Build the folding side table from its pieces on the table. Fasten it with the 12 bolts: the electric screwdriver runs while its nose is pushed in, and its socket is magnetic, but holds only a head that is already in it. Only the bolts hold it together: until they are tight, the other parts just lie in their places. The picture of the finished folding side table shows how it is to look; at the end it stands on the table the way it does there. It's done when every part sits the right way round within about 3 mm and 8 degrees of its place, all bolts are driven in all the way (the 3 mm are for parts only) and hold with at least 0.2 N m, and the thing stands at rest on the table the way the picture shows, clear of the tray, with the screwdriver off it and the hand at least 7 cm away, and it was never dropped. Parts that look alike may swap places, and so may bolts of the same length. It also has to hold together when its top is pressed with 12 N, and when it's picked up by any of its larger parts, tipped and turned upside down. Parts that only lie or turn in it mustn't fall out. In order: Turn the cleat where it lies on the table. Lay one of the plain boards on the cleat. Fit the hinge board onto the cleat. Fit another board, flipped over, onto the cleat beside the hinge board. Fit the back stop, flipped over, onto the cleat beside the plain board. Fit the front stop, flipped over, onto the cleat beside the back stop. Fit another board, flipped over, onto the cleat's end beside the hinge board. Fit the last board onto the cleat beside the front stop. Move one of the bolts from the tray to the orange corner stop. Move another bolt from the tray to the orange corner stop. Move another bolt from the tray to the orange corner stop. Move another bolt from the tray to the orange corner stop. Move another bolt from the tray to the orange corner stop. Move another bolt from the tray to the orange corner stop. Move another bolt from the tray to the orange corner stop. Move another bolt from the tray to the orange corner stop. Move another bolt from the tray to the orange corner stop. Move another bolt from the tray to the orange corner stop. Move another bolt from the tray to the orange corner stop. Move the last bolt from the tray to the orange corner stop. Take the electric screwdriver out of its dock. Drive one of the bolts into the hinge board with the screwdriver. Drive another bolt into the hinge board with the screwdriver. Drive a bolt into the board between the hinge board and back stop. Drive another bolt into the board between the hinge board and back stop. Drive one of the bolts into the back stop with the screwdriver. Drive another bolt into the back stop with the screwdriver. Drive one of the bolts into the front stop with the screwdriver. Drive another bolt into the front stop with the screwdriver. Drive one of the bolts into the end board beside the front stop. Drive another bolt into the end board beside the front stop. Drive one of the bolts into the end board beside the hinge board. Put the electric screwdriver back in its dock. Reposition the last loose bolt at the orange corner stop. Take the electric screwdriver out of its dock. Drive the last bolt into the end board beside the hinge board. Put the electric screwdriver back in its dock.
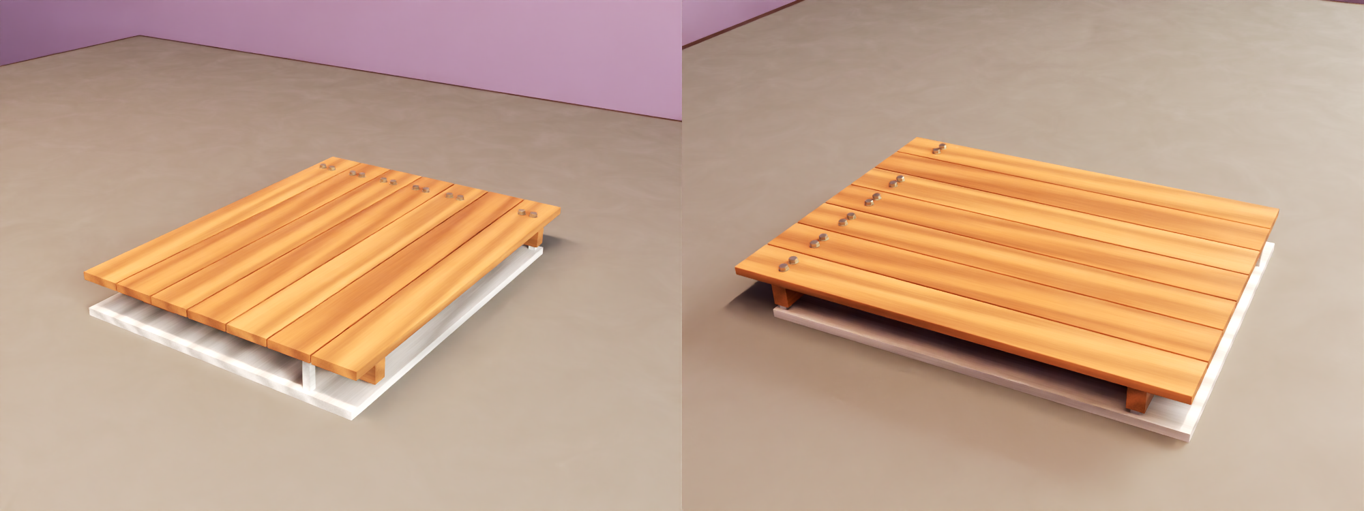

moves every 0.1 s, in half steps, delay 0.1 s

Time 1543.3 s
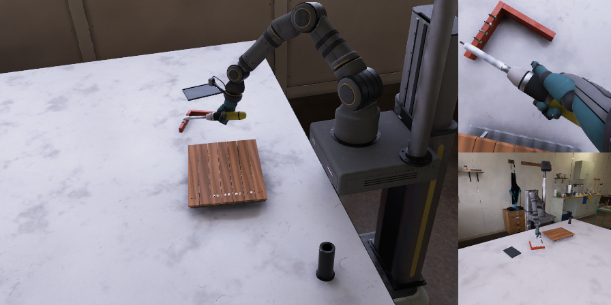C538 R473756621452565441519573565000t557580565i518526563m504524552e549655611

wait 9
R502494496
R507484487498502498500
R514470469494504496500
R522456444487508493500
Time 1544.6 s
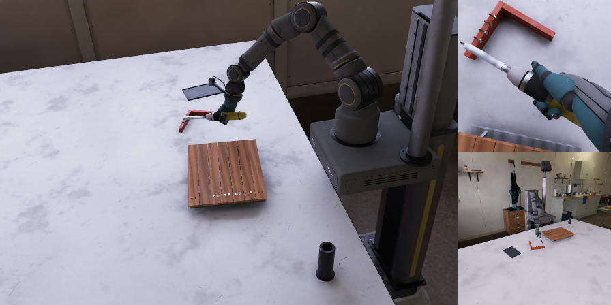C538 R473756620452565441520574565000t557580565i518526563m504524552e549654610

R531450420483512489500
R537456399477514488500e526456468
R540466387475516484500
R542474379473516482500
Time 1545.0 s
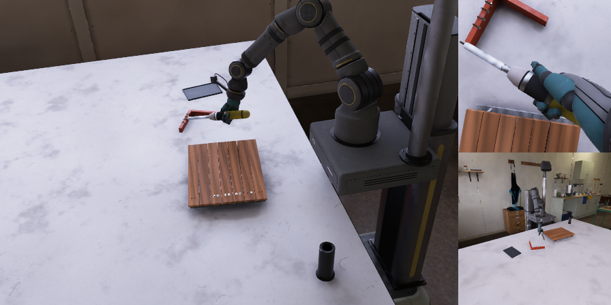C538 R478749608451562438527578556000t557580565i518526563m504524552e553647605

R544474377475516480500
R544470377474514478500
R544468379476514476500
R542466383476512476500e516474463
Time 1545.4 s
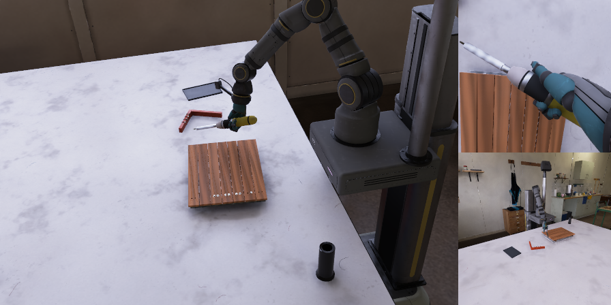C538 R483745591451558435538581544000t557580565i518526563m504524552e555643600

R538466383478512475500
R536466385480512473500
R536466385482510473500
R536464385484510471500
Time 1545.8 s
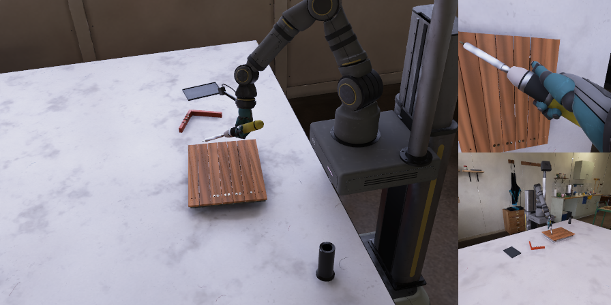C538 R489740573454556431551580531000t557580565i518526563m504524552e557639594

R538464385484510471500
R538464385486510469500e504490470
R538464385488508469500
R538466383490508467500
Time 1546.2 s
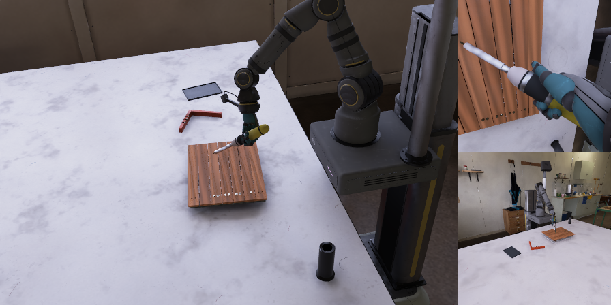C538 R496734553459557429566573520000t557580565i518526563m504524552e558636587

R538466385492506468500
R536468387492506468500
R535470391494506468500
R533472396494506468500
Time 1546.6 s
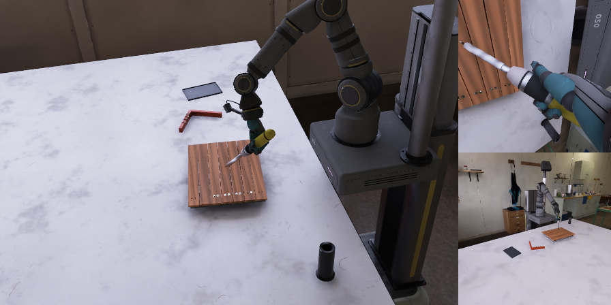C538 R502730535466560428578561514000t557580565i518526563m504524552e557635582

R533474400496504468500
R534474405498502470500
R531482420500502474500
R524494438501502480500
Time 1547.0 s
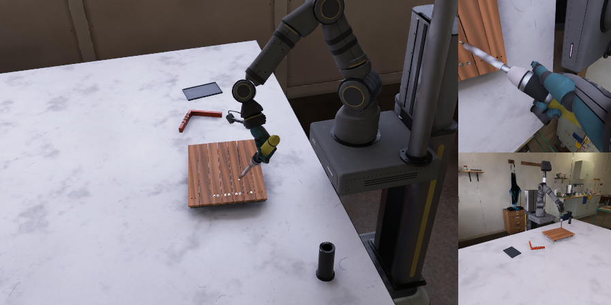C538 R507727522473563427586550511000t557580565i518526563m504524552e554636580

R515506461499502486500e472516502
R507512480
R502510494
R500506500
